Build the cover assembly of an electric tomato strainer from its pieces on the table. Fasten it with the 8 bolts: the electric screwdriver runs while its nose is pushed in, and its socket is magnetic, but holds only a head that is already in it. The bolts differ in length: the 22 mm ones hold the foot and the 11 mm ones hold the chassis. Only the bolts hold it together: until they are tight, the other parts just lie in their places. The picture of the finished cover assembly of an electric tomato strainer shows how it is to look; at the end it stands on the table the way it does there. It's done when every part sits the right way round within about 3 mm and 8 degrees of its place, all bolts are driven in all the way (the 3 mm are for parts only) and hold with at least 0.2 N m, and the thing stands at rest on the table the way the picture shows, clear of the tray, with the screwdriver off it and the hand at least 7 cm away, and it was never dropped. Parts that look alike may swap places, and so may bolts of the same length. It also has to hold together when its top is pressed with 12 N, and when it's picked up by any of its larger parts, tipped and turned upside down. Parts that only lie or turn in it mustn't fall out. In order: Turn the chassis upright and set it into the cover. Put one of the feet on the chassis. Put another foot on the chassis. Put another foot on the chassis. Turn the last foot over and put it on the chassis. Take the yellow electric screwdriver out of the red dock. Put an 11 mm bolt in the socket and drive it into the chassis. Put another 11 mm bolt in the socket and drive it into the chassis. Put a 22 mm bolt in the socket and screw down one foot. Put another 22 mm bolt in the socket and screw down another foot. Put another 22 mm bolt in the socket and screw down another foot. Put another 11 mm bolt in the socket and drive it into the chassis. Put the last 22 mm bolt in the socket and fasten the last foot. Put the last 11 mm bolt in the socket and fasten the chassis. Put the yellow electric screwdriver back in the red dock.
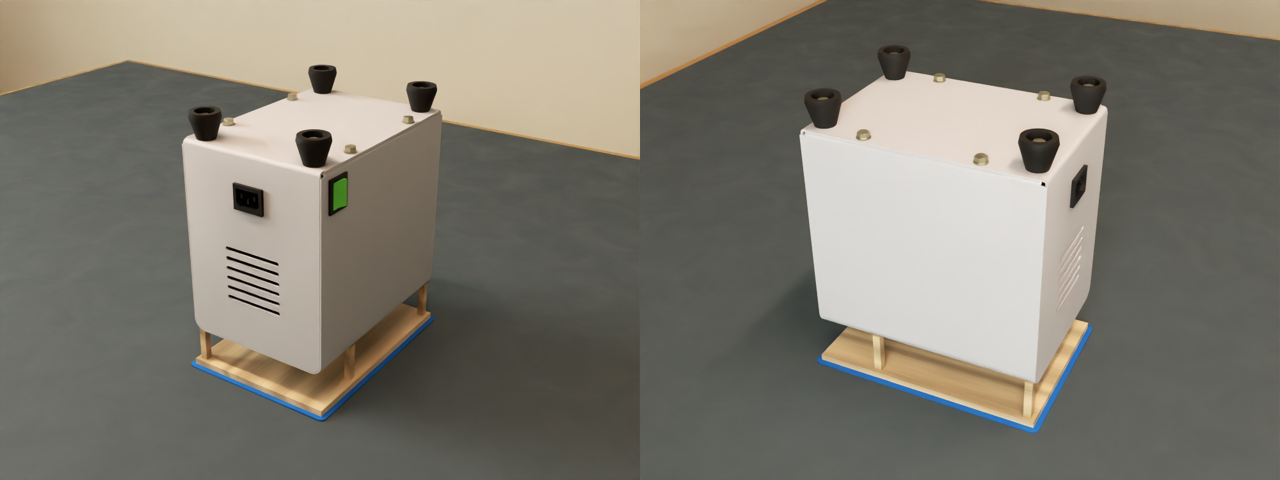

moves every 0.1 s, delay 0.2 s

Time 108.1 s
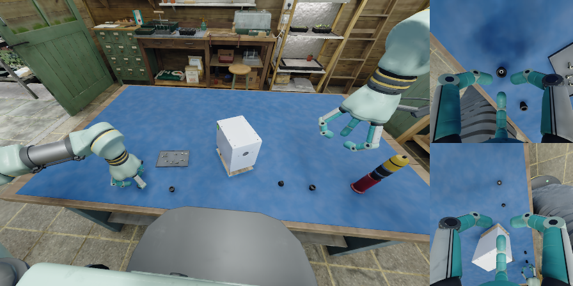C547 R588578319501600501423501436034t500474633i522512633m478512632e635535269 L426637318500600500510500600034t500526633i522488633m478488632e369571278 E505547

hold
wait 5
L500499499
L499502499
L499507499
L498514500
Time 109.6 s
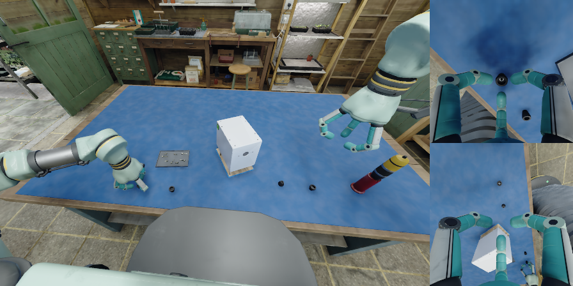C547 R588579319501600501423501436034t500474633i522512633m478512632e635535268 L426644318500600499510501600034t500526633i522488633m478488632e369573278 E505547

L500503499
hold
hold
Lt500495500i496502500m504502500
hold
Li496502500m504502500
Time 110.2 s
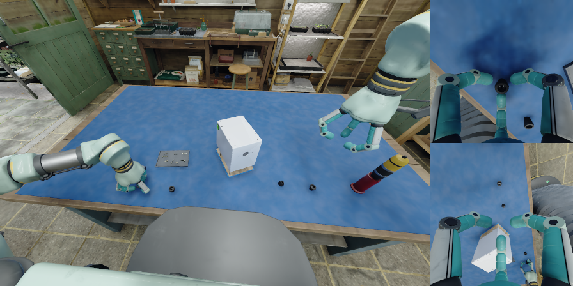C547 R588579319501600501423501436034t500474633i522512633m478512632e635535268 L426648318500600500510500600034t500526633i522488633m478488632e370575278 E505547

Lt500496500i496502500m504502500
Li496502500m504502500
Lt500496500i496502500m504502500
Lt500496500i496503500m504503500
Lt500500499i499500499m501500499
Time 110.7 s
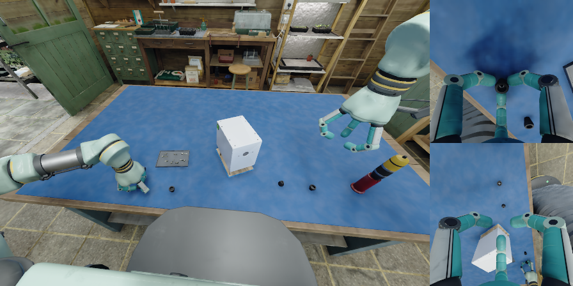C547 R588579319501600501423501436034t500474633i522512633m478512632e635535268 L426648318500600500510500600022t500519633i516491633m484491633e370575278 E505547

Lt500499498i497502497m503502497
Lt500497497i494503496m505503496
Li495503497
hold
hold
